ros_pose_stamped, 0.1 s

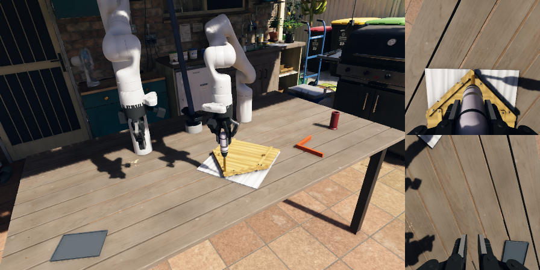R 439 -398 251, 0 0 -100, 94 -33 0, 14. L 490 -96 189, 1 1 -100, -86 -50 -1, 32. Camera 1196 -535 641, -80 39 -46, 47 88 -7
right_pose: {position: {x: 0.4389, y: -0.3984, z: 0.2507}, orientation: {x: 0.815, y: 0.580, z: -0.001, w: 0.001}}
right_gripper: {position: 0.0142}
left_pose: {position: {x: 0.4896, y: -0.0961, z: 0.1888}, orientation: {x: -0.867, y: 0.498, z: -0.002, w: 0.007}}
left_gripper: {position: 0.0318}

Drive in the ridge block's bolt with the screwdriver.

right_pose: {position: {x: 0.4389, y: -0.3984, z: 0.2506}, orientation: {x: 0.815, y: 0.580, z: -0.001, w: 0.001}}
left_pose: {position: {x: 0.4887, y: -0.0958, z: 0.1838}, orientation: {x: -0.867, y: 0.498, z: 0.000, w: 0.008}}
left_gripper: {position: 0.0000}
